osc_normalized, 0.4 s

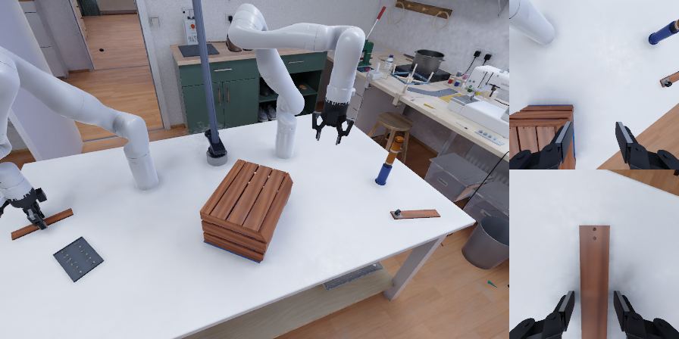R 163 -702 26, 0 0 -100, -95 -31 0, 54. L 379 319 301, 0 0 -100, 69 73 0, 59. Camera 1016 -216 807, -71 29 -64, 36 93 3

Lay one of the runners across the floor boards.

[-0.009, -0.003, -0.006, 0.000, 0.000, 0.000, 0.68, 0.000, 0.000, 0.000, 0.000, 0.000, 0.000, -0.37]
